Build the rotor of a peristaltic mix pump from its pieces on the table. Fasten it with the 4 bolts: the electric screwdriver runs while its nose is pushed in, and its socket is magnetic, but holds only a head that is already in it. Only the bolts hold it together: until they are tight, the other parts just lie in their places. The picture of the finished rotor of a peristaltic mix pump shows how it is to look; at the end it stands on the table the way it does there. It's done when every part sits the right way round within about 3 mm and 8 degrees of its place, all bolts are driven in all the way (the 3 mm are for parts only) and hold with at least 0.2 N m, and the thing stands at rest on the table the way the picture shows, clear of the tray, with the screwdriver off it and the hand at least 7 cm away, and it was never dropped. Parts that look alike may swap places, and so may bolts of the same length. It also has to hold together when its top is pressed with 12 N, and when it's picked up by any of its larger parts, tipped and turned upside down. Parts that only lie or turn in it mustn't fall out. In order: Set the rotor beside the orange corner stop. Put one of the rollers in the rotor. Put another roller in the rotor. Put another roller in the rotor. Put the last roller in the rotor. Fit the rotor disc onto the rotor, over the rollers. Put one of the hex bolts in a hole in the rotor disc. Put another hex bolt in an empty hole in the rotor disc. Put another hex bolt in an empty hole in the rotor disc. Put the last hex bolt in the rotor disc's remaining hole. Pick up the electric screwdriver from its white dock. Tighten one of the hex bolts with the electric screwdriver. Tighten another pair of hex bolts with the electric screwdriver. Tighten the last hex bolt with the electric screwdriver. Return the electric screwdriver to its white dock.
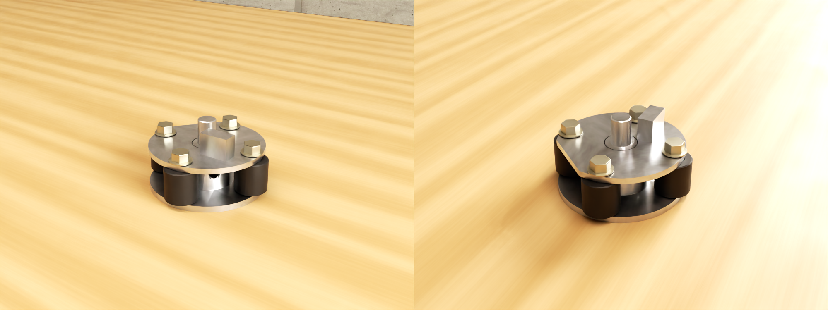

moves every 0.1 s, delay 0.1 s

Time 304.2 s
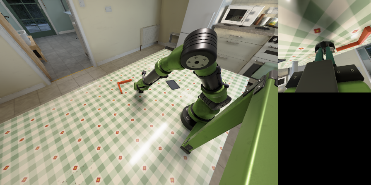C546 R498625381489575565401492492013e536521306

hold
hold
hold
hold
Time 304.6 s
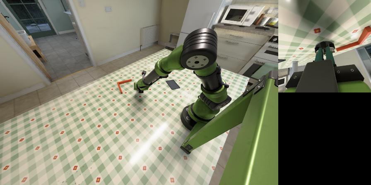C546 R498625381488575565401492492013e536521306

hold
hold
hold
hold
R500500500
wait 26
R500500500500500500514
R500500500500500500507
hold
hold
R500498500
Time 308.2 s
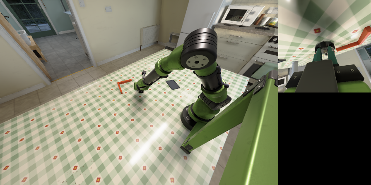C546 R498625381488575565401492492022e536521306

R500491500e510491509
R501484501e518484515
R502478502500500501500e523481517
R504478504499501502500
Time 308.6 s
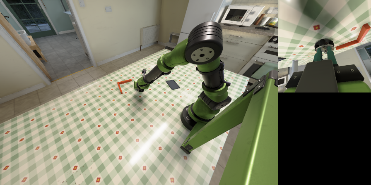C546 R498620381488575565401492492020e543516312

R510482509496504504500e524484520
R515487515493506506531
R519488520491508508500
R522487521489509510500
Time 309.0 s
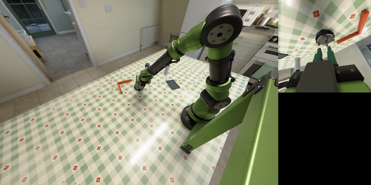C546 R503613386487579560401484499020e553509321

R525485523488510510500
R526484524488511509500
R525484525489511509500
R525485525489511509500
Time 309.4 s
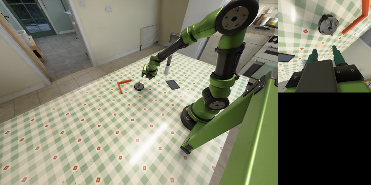C546 R513606396483587547406472519051e567505329

R525486526488511508500
R524486526487511507500
R524485525487511507500
R525484523488512507500
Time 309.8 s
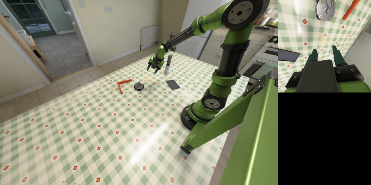C546 R524600408480592534414467540051e572505335

R526484523488512507500
R527484524487512506500
R527484524487512505500
R526484524487512504500
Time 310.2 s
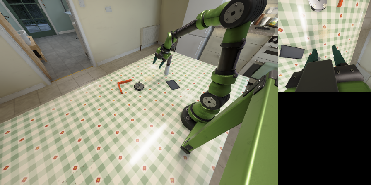C546 R535593418476595519427469561051e574507341

R526484524487512504500
R526485524487512504500
R527484525487512503500
R527484525487512503500
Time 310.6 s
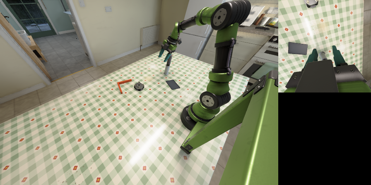C546 R546586429472596505441479578051e574512354

R524484524487512503500
R522486522488511502500
R518489518489509501500
R513493514492507501500
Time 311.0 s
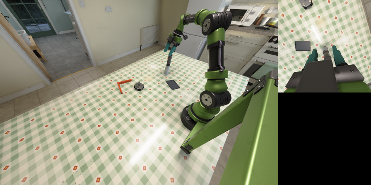C546 R556579439469595492456493589051e576521368

R508499509495505500500
R505505505497503500500
R503508502
R502508500
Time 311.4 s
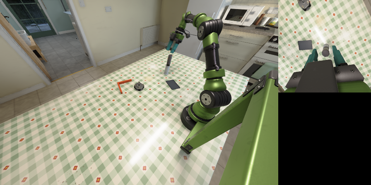C546 R559579443468594487461500592051e577525373

hold
R500501500
hold
hold
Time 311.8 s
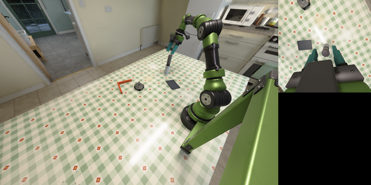C546 R560581443468594487461500592051e577525373

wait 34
R500501500
R500506500
R500512499
R500518499e495502501
R500522500
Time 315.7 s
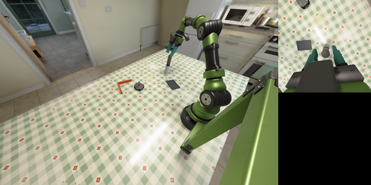C546 R560586443468594487462500592051e576526373

R500523501
R500522501
R500523500
R501524499
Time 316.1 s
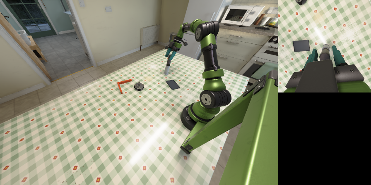C546 R560596443468594487461500592051e575527374

R501522500
R501519500
R500513499
R500507499
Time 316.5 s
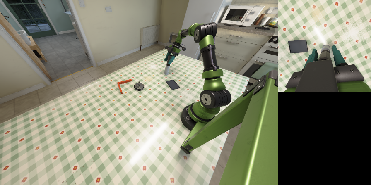C546 R560604443468594487461500592051e575529375

R500503499
hold
R500500500
R500500500500500500460
R500500500500500500460
R500500500500500500460
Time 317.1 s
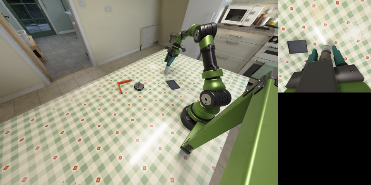C546 R560605443468594487461500592051e575529375

hold
R500500500500500500460
R501500500499500500490
R501500499499500500490
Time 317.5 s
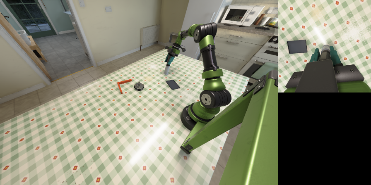C546 R560605443468594487461500592036e575529376

R501500499500500500490
hold
hold
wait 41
R501494499
